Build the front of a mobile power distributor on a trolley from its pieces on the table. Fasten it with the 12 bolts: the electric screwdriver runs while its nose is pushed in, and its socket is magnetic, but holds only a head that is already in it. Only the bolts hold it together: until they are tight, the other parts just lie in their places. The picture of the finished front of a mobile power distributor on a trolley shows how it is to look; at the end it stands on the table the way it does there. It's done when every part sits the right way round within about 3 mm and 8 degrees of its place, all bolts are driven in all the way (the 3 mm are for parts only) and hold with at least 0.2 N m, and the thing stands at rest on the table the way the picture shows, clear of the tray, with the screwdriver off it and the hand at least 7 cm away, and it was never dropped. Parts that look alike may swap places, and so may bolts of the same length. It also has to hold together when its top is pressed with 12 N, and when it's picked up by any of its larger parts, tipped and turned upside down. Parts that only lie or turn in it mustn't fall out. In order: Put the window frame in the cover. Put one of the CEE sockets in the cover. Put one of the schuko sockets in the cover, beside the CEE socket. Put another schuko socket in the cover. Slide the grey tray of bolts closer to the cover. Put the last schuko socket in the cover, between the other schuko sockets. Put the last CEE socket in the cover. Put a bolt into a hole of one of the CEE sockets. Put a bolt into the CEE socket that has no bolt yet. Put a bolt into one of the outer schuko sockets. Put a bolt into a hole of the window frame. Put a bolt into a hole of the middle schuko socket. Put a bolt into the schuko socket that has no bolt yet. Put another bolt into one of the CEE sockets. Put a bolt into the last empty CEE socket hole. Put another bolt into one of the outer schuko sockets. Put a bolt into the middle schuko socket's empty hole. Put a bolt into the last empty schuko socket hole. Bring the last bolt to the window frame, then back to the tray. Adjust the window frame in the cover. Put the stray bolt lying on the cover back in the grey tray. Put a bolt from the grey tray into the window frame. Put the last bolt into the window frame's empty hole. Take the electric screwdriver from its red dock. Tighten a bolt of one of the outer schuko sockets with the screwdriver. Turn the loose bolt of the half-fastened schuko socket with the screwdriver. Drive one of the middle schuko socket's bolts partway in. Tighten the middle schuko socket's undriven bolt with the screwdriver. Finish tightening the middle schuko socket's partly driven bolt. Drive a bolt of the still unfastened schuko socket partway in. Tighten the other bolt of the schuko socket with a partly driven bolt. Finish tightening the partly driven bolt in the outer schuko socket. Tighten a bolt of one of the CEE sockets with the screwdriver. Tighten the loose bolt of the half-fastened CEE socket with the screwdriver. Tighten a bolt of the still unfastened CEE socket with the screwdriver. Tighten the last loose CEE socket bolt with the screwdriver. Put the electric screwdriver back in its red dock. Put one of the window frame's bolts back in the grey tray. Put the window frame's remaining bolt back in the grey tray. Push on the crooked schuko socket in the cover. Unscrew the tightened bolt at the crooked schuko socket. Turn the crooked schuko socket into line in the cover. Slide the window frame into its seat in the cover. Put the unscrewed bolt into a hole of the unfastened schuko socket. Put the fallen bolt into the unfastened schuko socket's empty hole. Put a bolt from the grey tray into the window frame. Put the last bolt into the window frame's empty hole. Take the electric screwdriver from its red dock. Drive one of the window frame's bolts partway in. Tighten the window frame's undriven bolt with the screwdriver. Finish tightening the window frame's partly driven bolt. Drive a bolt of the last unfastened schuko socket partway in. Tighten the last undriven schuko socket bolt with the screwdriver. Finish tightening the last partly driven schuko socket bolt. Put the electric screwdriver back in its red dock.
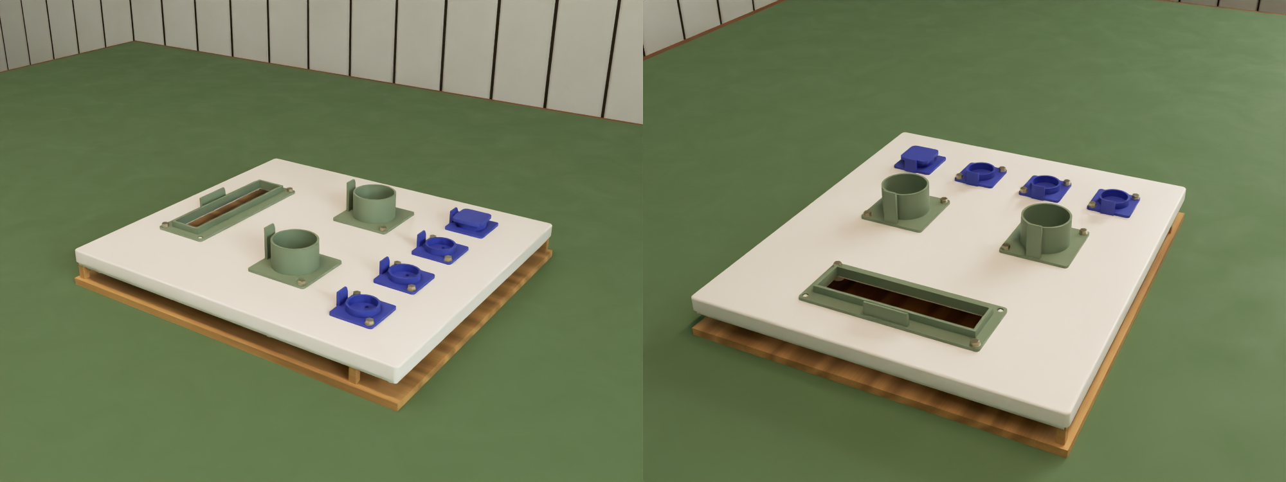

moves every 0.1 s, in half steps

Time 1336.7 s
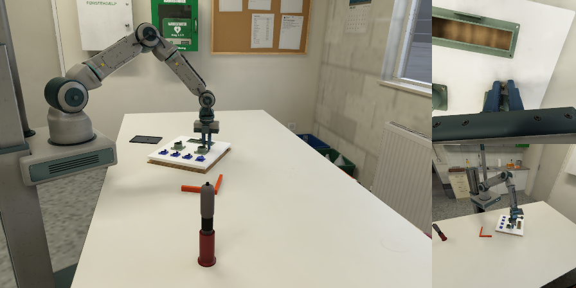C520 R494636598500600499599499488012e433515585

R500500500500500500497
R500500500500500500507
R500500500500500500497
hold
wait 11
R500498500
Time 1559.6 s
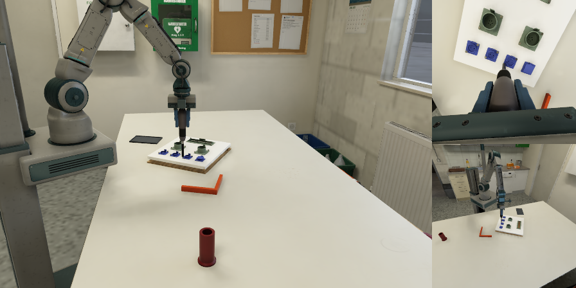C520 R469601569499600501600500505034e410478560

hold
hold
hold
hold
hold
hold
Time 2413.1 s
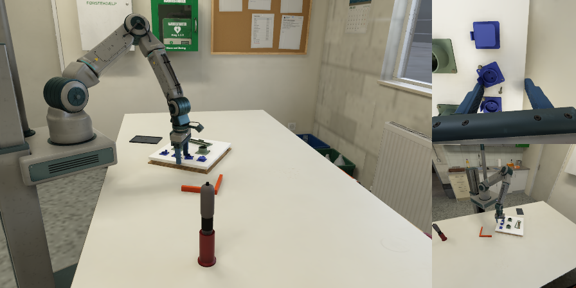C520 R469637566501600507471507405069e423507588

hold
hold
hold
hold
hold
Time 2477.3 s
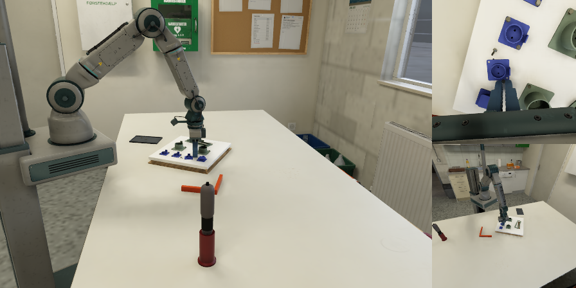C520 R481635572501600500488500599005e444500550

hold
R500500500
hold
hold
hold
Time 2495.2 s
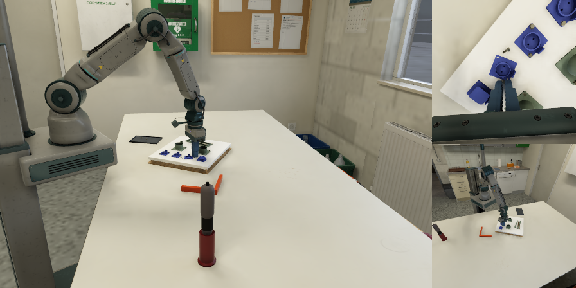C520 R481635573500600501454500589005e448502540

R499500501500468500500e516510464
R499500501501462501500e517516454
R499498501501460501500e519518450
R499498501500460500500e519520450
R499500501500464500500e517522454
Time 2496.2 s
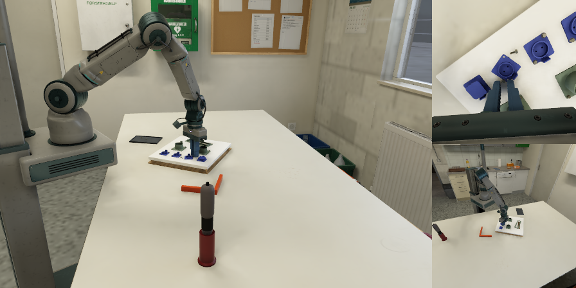C520 R481635573500600501435499576011e453506529

R503500494500596500500
R502500493500596500500
R500500494500588500500
R500498497499554499500
R500498500499512499495
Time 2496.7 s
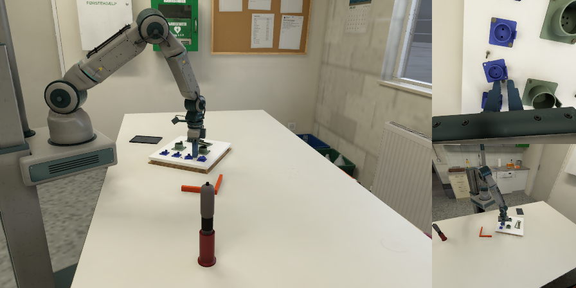C520 R482635572501600500513499599011e450503536

R499500501500460500500
R498502504501422501500
R497502506501406501500
R497502506500402500500
R496502504500402500500
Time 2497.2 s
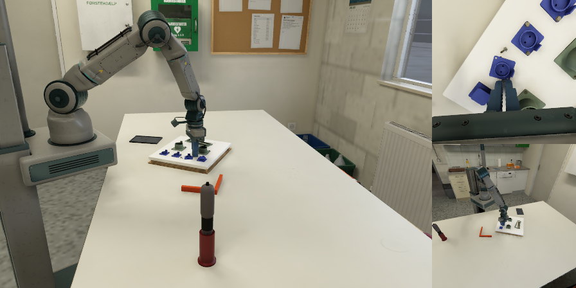C520 R481635573500600501461499592005e452506530

R496502504500410500500
R499502501500444500500
R500502500500488500515
R500502497500540500505
R503500497500578500500
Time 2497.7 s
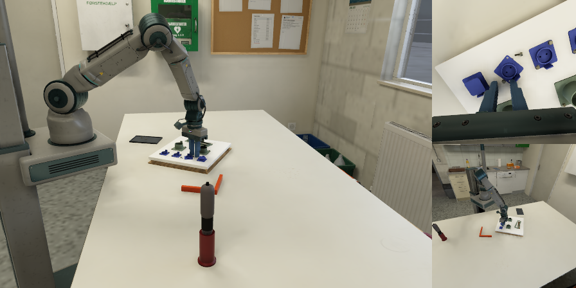C520 R481635573500600501429500570012e453507527

R504498496500594500500
R503500494500598500500
R502500493500598500500
R500500494500588500500
R500498497500554500500
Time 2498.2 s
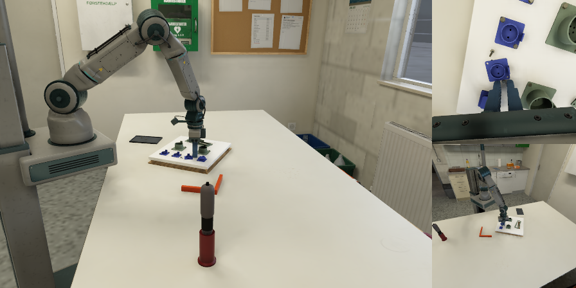C520 R481635572501600501505499600010e450504534

R500498500500510500496
R500500503499460501500
R498500504500422500500
R500502506500406500500
R497502506500402500500
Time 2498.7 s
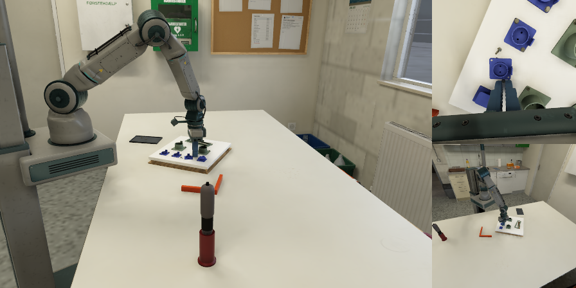C520 R481635572501600500469500595005e452505531

R497502506500402500500
R496502504503412500500
R497500503501446501500
R500500500500480500514
R500500500500496500506
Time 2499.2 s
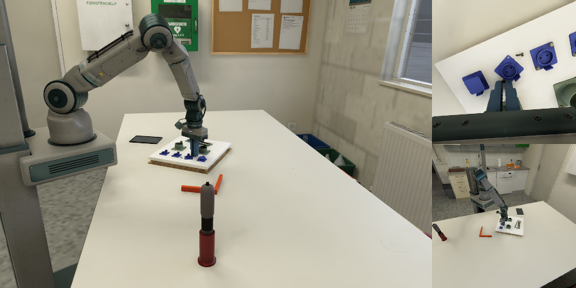C520 R481635573500600501421500562013e454508525

hold
hold
hold
R500500500
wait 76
R500500500500502500500
R501500499500532500500
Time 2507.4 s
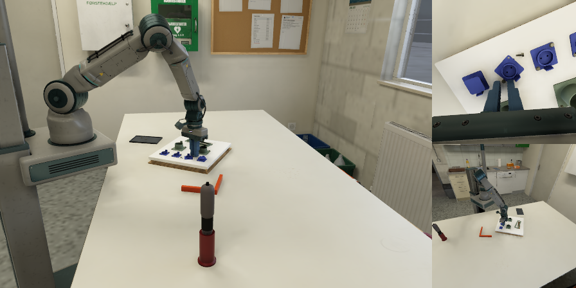C520 R481635573500600501421499562011e454508525

R503500497500568500500
R504500496500590500500
R503500494500596500500
R503500494500598500500
R500500494497594500500
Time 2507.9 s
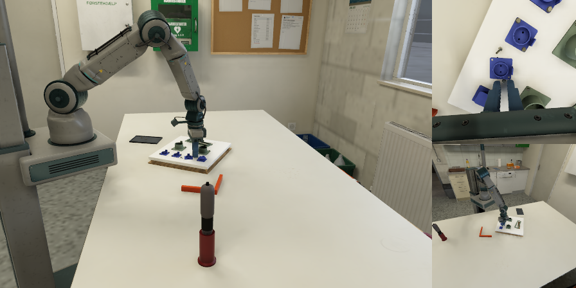C520 R482635572501600501476499597011e451505532

R500500497499566501500
R501500499500526500495
R501500501500474500500
R500500506500430500500
R498500507500408500500
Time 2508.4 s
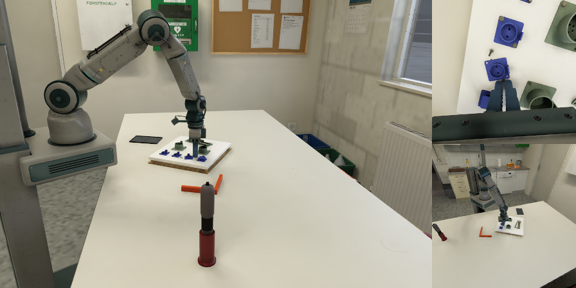C520 R482635572500600500491500600005e451505533

R497500506501404499500
R496500504501402499500
R494500503501406501500
R496500501500436503500
R497500500500474500514
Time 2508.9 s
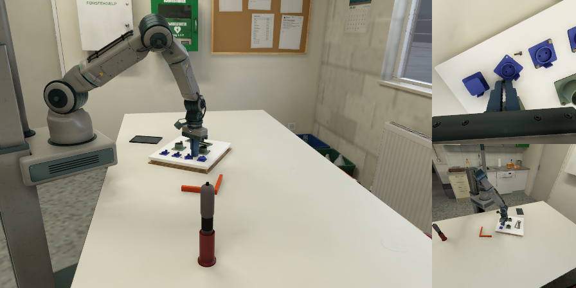C520 R481635573500600501423499564005e454509525

R500500497500526500505
R503500497500568500500
R504500496500592500500
R502498496500596500500
R500498494500598500500
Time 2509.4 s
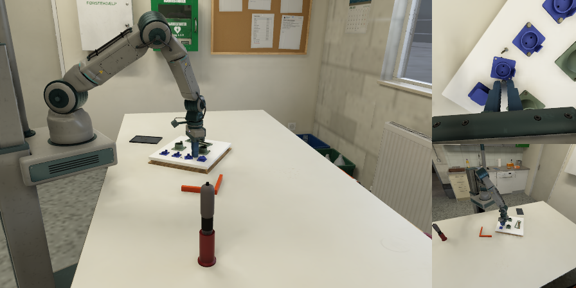C520 R481635572501600501467499595010e452506530

R503500494499594501500
R502500496499566501500
R501500499500526500496
R499500501500474500500e501500501
R498500504500430500500
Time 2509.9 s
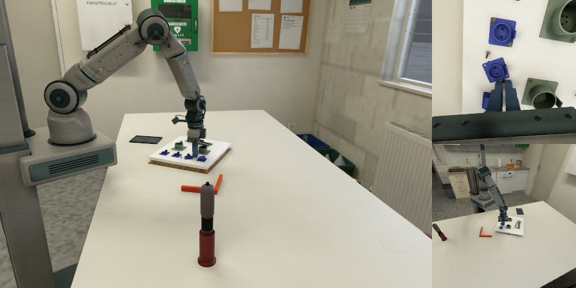C520 R482635572500600501506499600005e450504534

R498500507500408500500
R497500506500404500500
R497502506500402500500
R496502504500404500500
R497502503501434501500
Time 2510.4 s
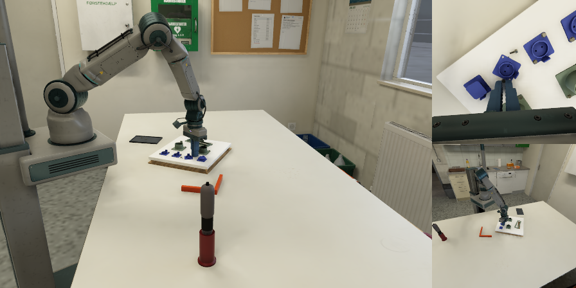C520 R481635573500600500435500576005e454507527

R499502501501476501505
R501502499500526500500
R502502496500568500500
R503500494500592500500
R503498492500598500500
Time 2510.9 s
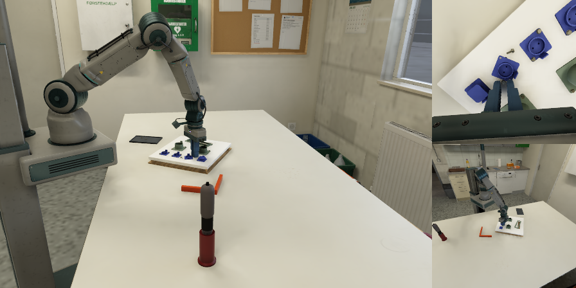C520 R481636573500600501451499587010e453506529

R503498494499598499500
R500498494499594499500
R500500497500566500500
R500500497500526500496
R500500500500474500500
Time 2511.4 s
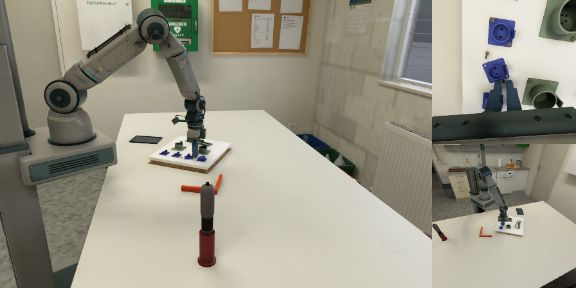C520 R482635572501600500513500599008e450503535

R498500504500432500500
R498500504500408500500
R498500504500402500500
R497502506500402500500
R496500504501406501500
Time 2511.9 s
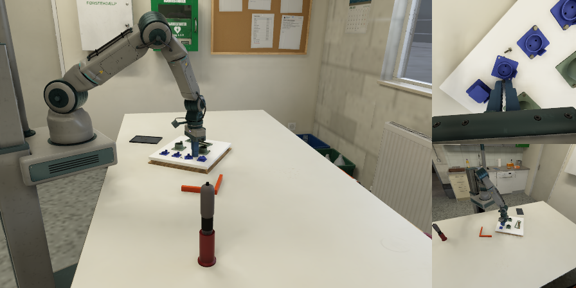C520 R481635573501600501450500586005e453507528

R497500503501434501500
R499500499500474500514
R500500497500526500506
R503500497500568500500
R504500496500592500500
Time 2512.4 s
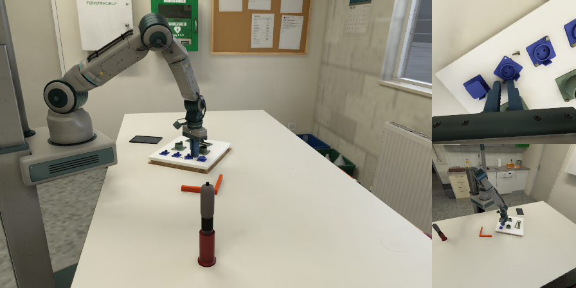C520 R481635573500600501437499578011e454507527

R502500496499598501500
R502500496499598501500
R503500494499594499500
R502500496499564499500
R499500499500526500495
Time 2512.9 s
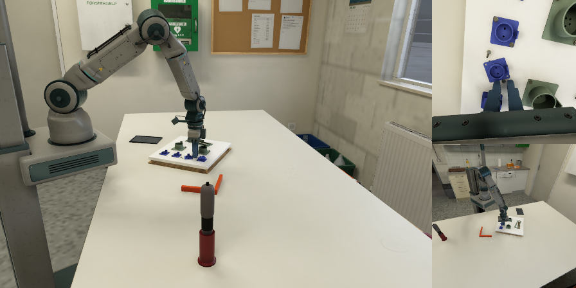C520 R482636572501600500511500599011e450504535

R501500501500474500500
R501500504500432500500
R500500506500408500500
R498500507500402500500
R497500506500402500500
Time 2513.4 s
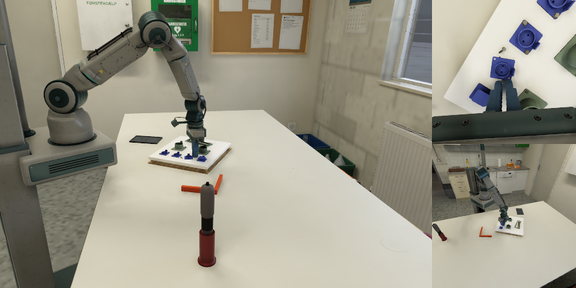C520 R481636573500600500457500590006e453506529

R497500506501406501500
R497500503503436500500
R500500500501472499504
R500500500500494500500
hold
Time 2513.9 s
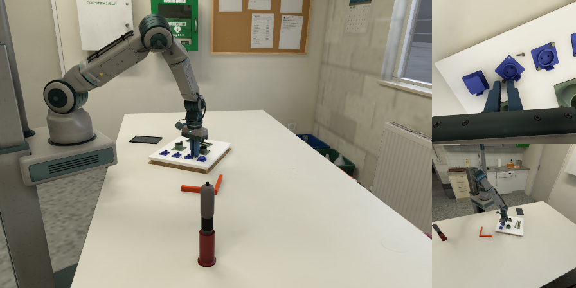C520 R481635573500600501421500561010e455509525

hold
hold
hold
hold
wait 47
R501500499500514500500
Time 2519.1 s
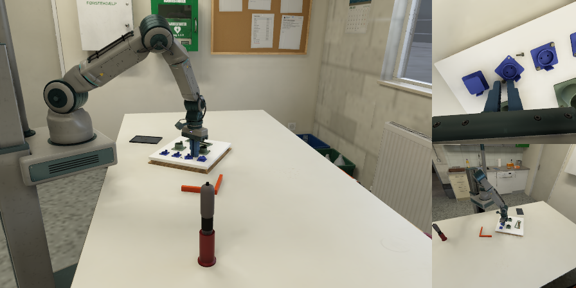C520 R481636573500600501422499562010e455509524

R503498497500550500500
R503498497500582500500
R502498496499596499500
R502500493499598499500
R502500493500596500500
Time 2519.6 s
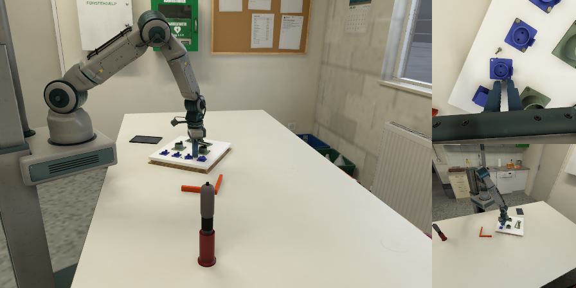C520 R482635572501600500485500599010e452505531

R502500496500582500500
R500500497500546500500
R499500501500500500496
R499498501500450500500
R500500506500418500500
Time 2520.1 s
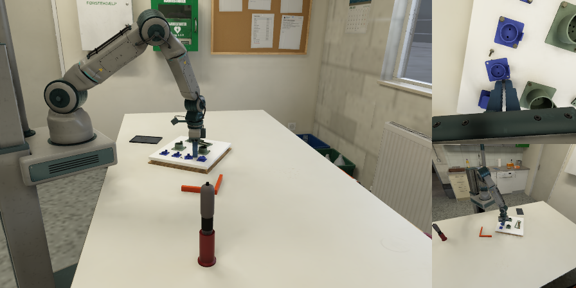C520 R482635572501600500491500600005e451504533

R498500507500404500500
R497500506500402500500
R496500504500404500500
R497500503500418500500
R499500501501454501500
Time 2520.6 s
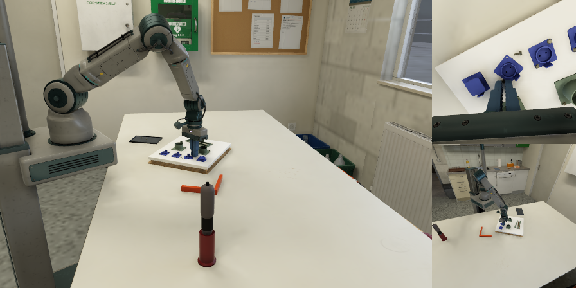C520 R481635573500600501422500563005e454508525

R500500500501500501505
R503500497500548500500
R504500496499582499500
R503500497500596500500
R502500496500598500500
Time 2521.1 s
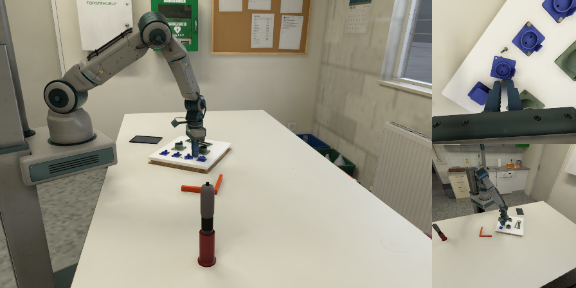C520 R481635573500600501468499595010e453506529

R500500494500598500500
R500498494500582500500
R500500497500546500500
R500500500500500500496
R500500503500452500500
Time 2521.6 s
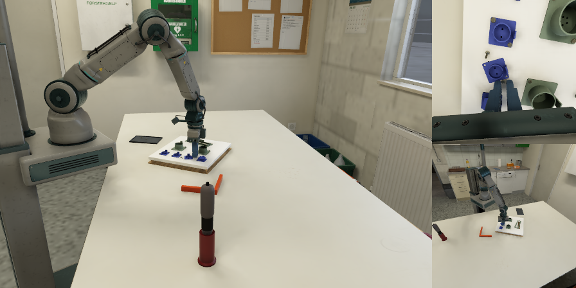C520 R481635572501600500507500600005e451504534

R498500504500418500500e509510481
R498500507500404500500
R497500506500402500500
R497502506500402500500
R497502506500418500500
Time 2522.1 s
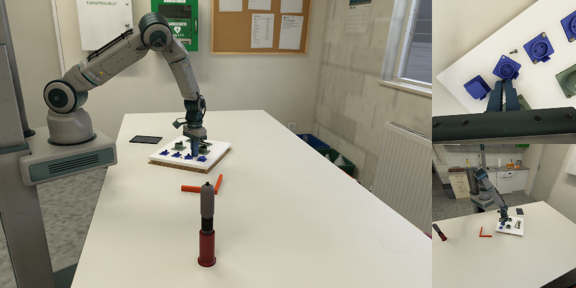C520 R481635573500600500436500576005e454507527

R498502504501454501500
R500502500501498501505
R503502497501548499500
R504502496500584500500
R503498494500596500500
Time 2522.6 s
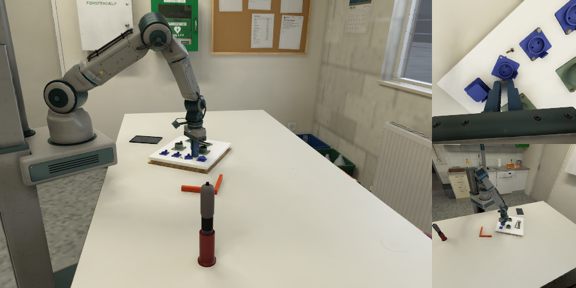C520 R481636573500600501452499588010e453507528

R503500494500598500500
R500500494499598499500
R500498497500582500500
R500498497500546500500
R501498499500500500496
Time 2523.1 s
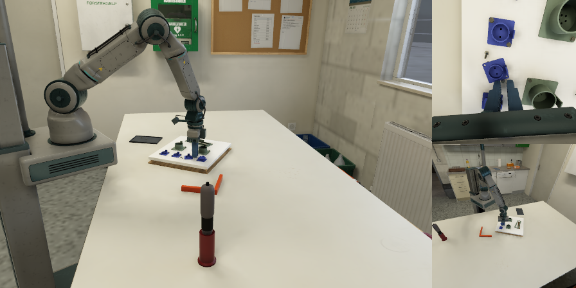C520 R482635572501600500513499599010e450504535

R500500503500452500500
R500500506500418500500
R498500507500404500500
R498500507500402500500
R497500506500402500500
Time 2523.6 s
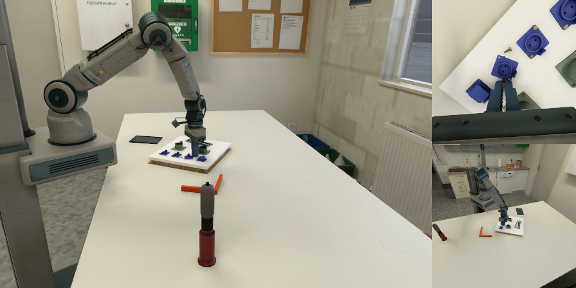C520 R481635573500600500442500582005e453507528

R497500503501418501500
R499500501501454501500
R500500500500500500505
R503500497501548499500
R504500496500582500500
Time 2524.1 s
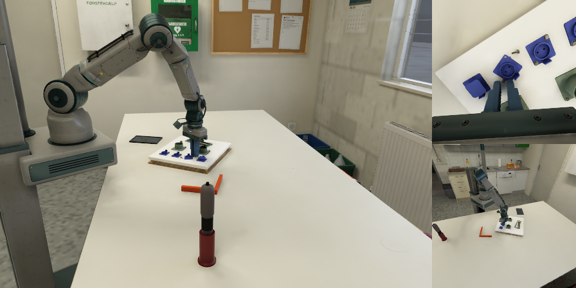C520 R481635573500600501431499572010e454508526

R503500494500596500500
R502500496500598500500
R500500494500596500500
R500500494499582499500
R500502497499548499500
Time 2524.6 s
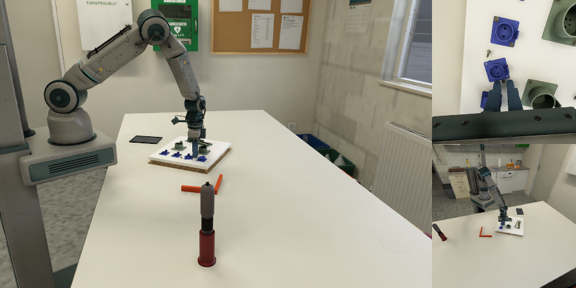C520 R482635572501600500507500600010e451504534

R500500500500500500496
R501498501499450501500
R500498506500418500500
R498498504500404500500
R497498506501402501500
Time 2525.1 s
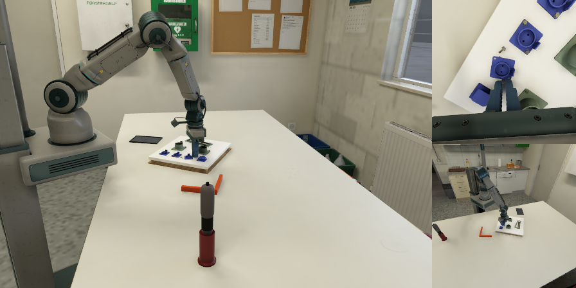C520 R481636573501600500457500590006e453506530

R496498504501404501500
R497498506500418500500
R497498503500454500500
R499498501500484500504
R500498500
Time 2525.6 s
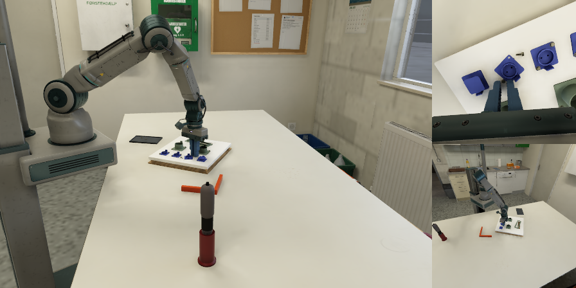C520 R481635573500600500421500561010e455509525

hold
hold
hold
hold
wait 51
R500500500500508500500
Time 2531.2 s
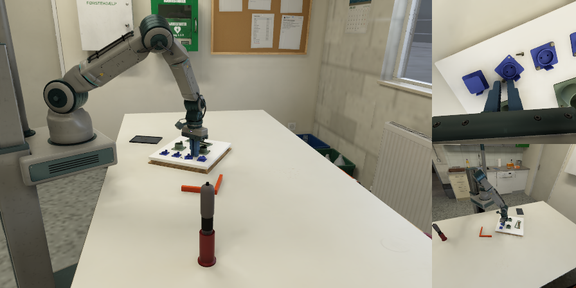C520 R481635573500600501421500561010e455509524

R501500499500540500500
R503500497500574500500
R503498494500592500500
R503498494500596500500
R502500493500596500500
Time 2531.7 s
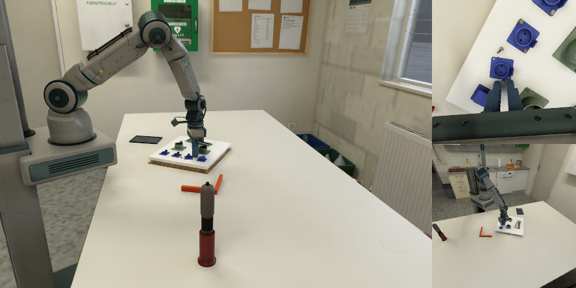C520 R482635572500600501479500598010e453506530

R500500494500590500500
R500500497500558500500
R499500499499516499496
R500500503499466499500
R500500506500426500500
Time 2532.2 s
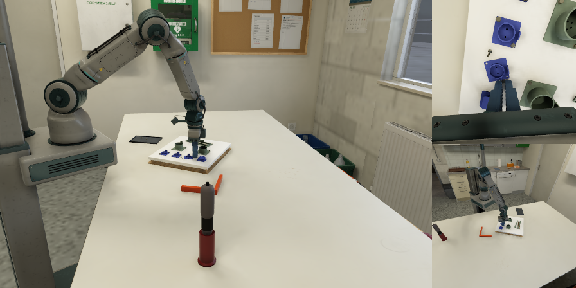C520 R482635572501600500497500600005e451504533

R498500507501406501500
R497500506501402501500
R497500506500402500497
R496500504500408500500
R497500503500442500500
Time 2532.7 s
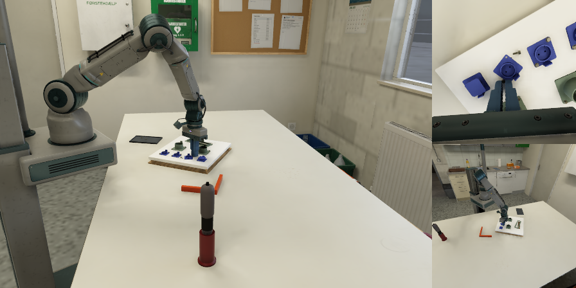C520 R481635573500600500424500565005e454508525

R500500500501484501514
R501500499501534501506
R503502497500574500500
R503500494499594499500
R503498494500598500500
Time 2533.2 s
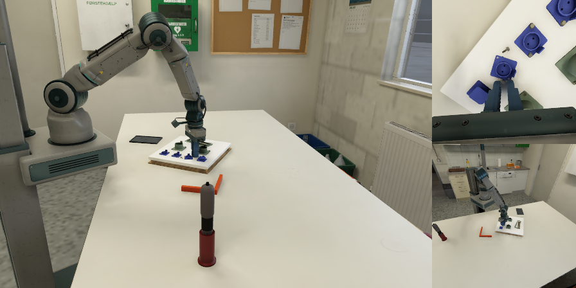C520 R481635573501600500463500593011e453507528

R500498494500598500500
R502500496500590500500
R500500497500558500500
R500500497500516500496
R499500501500464500500
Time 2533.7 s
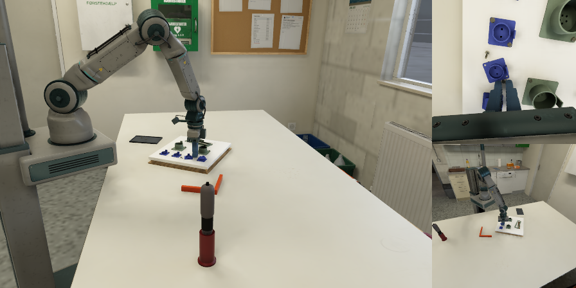C520 R482635572501600501510499599006e451504533

R500500506500424500500
R498500507500406500500
R497500506500402500497
R497500506500402500500
R497500506500410500500
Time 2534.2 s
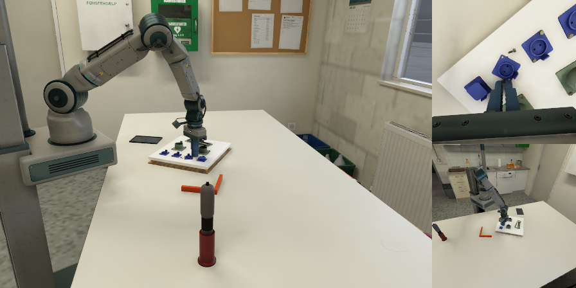C520 R481635573500600500433500574005e454508526

R497500503501442501500
R500500500503484500506
R503500497501536499500
R502500496500576500500
R503500497499594501500
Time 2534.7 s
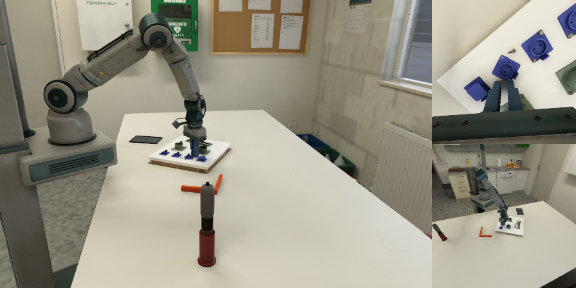C520 R481635573500600501447499585011e454508526

R503498494500596500500
R502500493500596500500
R500498494500590500500
R500498497500558500500
R501500499500516500496
